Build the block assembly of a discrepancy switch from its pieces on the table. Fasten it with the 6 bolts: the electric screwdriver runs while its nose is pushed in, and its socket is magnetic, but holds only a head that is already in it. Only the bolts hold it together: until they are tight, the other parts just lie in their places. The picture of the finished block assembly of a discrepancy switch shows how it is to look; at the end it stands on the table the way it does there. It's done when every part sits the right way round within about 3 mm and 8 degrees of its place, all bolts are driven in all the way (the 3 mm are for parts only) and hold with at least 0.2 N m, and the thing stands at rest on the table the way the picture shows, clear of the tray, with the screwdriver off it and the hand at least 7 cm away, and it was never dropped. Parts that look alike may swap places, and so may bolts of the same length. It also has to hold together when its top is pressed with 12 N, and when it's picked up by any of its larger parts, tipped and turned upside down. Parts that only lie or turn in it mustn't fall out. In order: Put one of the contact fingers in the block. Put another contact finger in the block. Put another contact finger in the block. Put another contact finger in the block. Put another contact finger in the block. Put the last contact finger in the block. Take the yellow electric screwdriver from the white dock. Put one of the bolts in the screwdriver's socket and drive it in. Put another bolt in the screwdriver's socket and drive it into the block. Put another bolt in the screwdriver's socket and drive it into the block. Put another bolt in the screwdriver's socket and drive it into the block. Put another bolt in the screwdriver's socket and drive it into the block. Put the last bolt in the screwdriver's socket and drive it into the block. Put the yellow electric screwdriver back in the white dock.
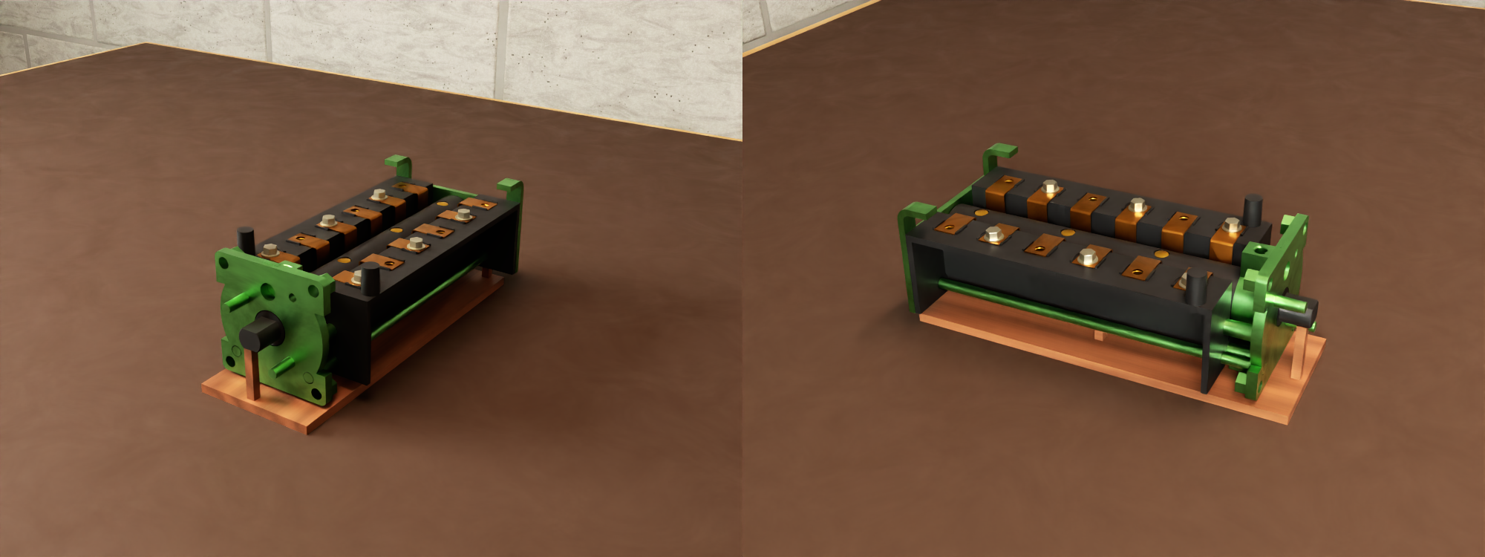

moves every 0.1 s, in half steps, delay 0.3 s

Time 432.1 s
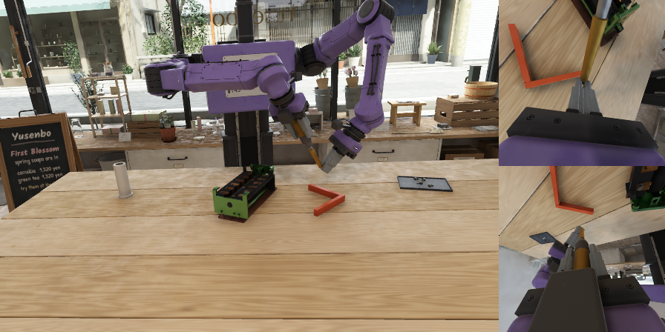C520 R536569491544583535416523549030e437524507 L554602507441580501471477593004e602489551

R497494500 L506492501
R492486496 L518476502
R487476492 L544464500500500497500
R479464488497500502500 L579464497499502488500
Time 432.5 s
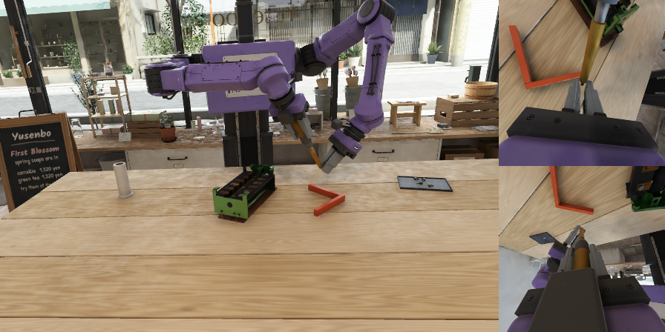C520 R536570491544583535416523549030e437525507 L553602507440580501471477593012e602489552

R468454486495500506500e484474502 L611476494500502480500
R452450485489500513500 L629488491500502473500
R441450486485500521500 L636498491501502470500
R433452486480500524500 L636506491499502468500
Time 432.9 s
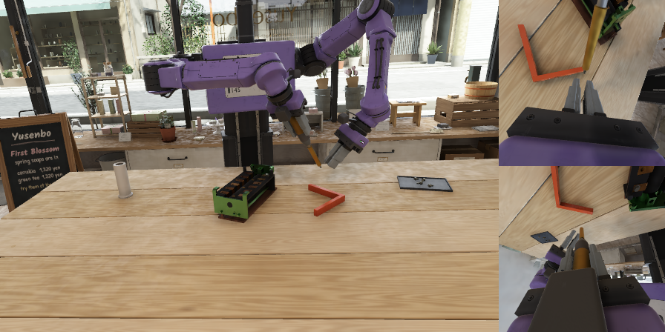C520 R534566490544583534416524550030e435523507 L560597507442581501470478593012e603486555

R429454487478500528500e475444510 L638510490498502467500
R427458488477500529500 L639512491498502467500
R427464488478500531500 L639514488500502466500
R427474488478500531500 L638520490500502466500
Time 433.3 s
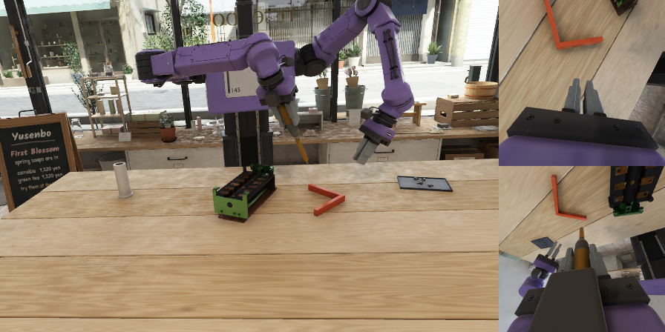C520 R526559488537589529415520548030e431514508 L580596505454589501468482593012e602482557

R434482491478500528500e479460515 L637524488500500466500
R444494494480500524500 L637530488498502467500
R455504495484500519500 L629534491498502467500
R465514496489500515500 L614538494499502471500e512544479
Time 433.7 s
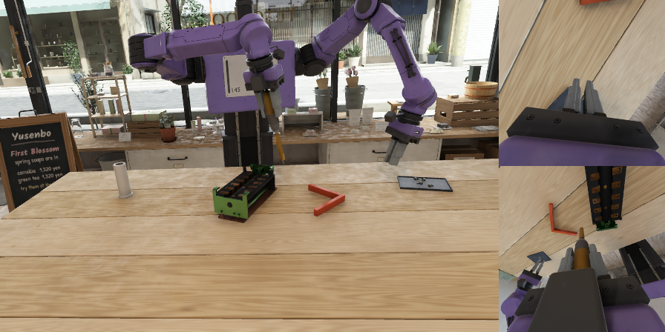C520 R512551485518597514412510546030e427505511 L608599503474597501466490594012e601484555

R478518496493500510500 L590538495500500476500
R486518498 L565538495500500483500
R493516500 L542534497499500488500
R496514501500500503500 L522530499
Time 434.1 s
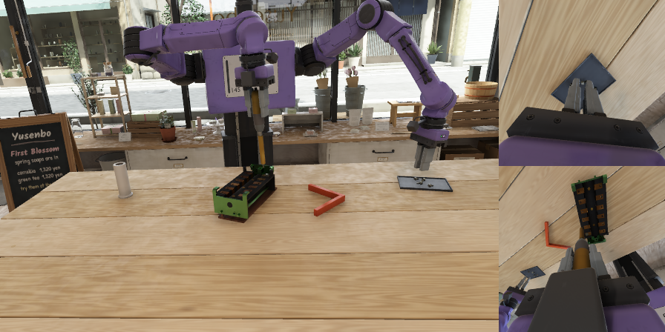C520 R503551484506600503411504545030e423501512 L630604502493600501466497594012e602490551

R498510501 L510520500
L503512500
L502504499499500498500
hold
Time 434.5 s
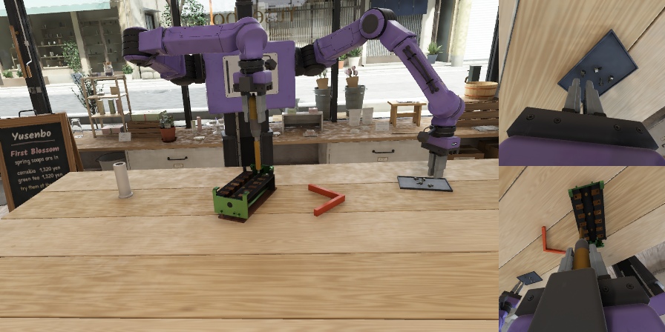C520 R501554484503600501411502545030e423502512 L640610501500600501466499594012e604497548

hold
hold
hold
hold
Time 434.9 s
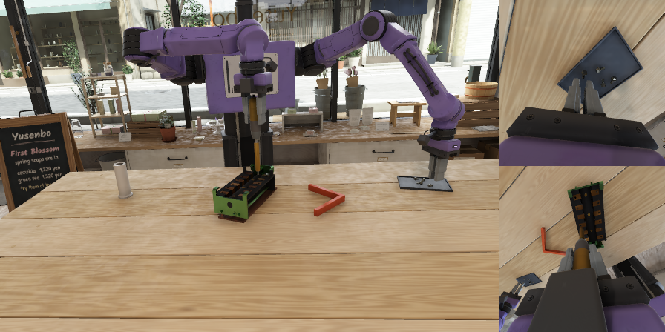C520 R501555484502600501411501545030e423502512 L640612501501600501466500594012e604498548

hold
hold
hold
hold
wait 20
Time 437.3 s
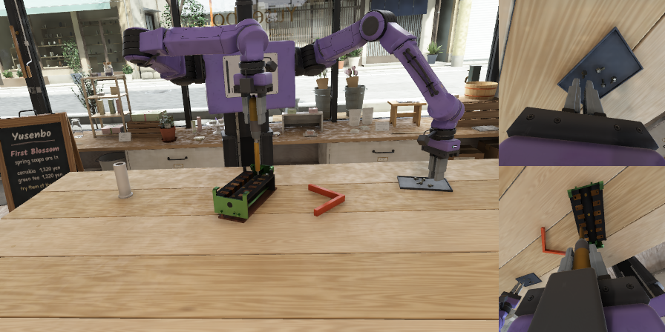C520 R501555484502600501411501545030e423502512 L640612501501600500466500594012e604498548

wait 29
R500506500
R500516497e499516496
R500522497
R500522497
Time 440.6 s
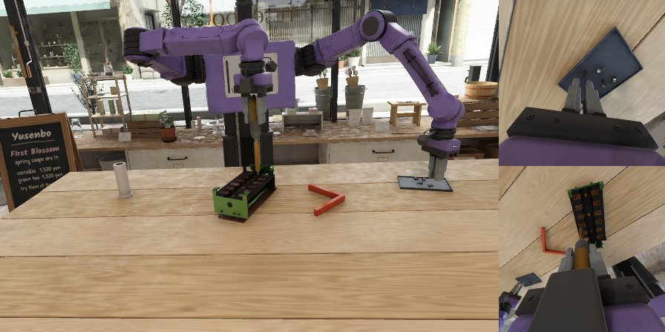C520 R501555484502600501411501545030e423502512 L640612501501600500466500594012e604498548

R500518500
R501514502
R501510502
R500506500
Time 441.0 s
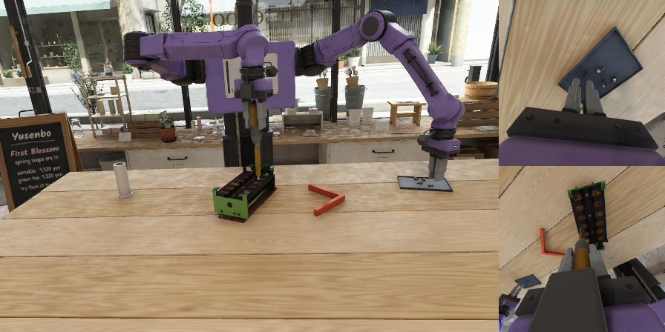C520 R502559483502600501411501545030e423504511 L640612501501600500466500594012e604498548

R500506500
hold
R498502501
hold
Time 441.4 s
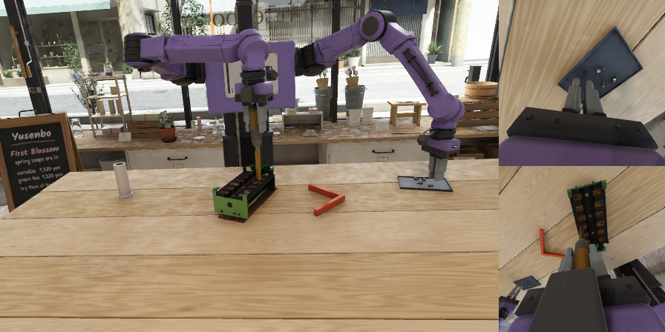C520 R502561483502600501411501545030e423505511 L640612501501600500466500594012e604498548

R500502500
hold
R500502500
hold
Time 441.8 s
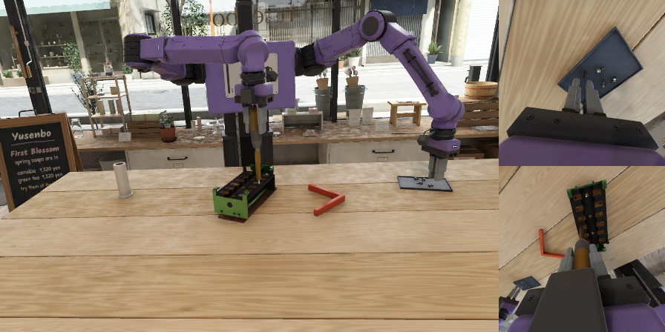C520 R502562483502600501411501545030e423505511 L640612501501600500466500594012e604498548

R498500501
hold
R500500500
hold
R498500501
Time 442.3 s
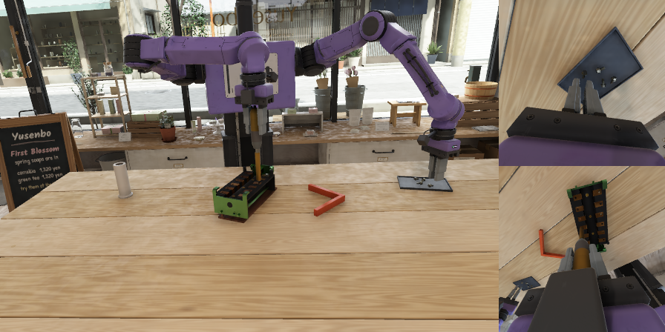C520 R502562483502600501411501545030e423506511 L640612501501600500466500594012e604498548

hold
hold
R498498501
hold
hold
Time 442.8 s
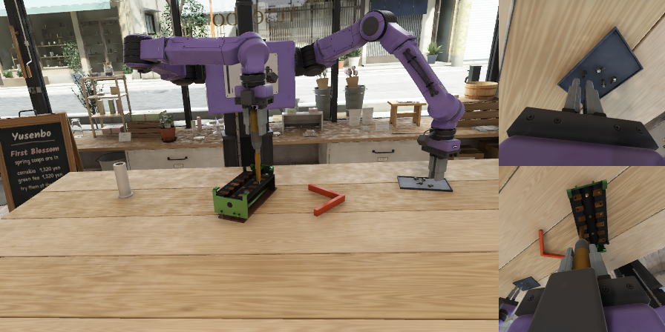C520 R502563483502600501411501545030e423506511 L640612501501600500466500594012e604498548

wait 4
R500500503
R500502503
R500504503
R500506500
R500506500
R500506500
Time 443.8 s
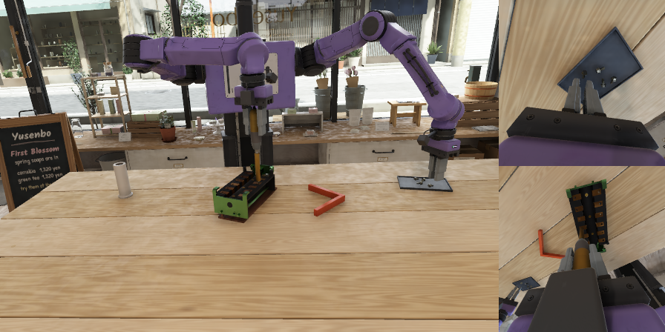C520 R501563484502600501411501545030e423506511 L640612501501600500466500594012e604498548

R500508500
hold
R500508500
R500508500
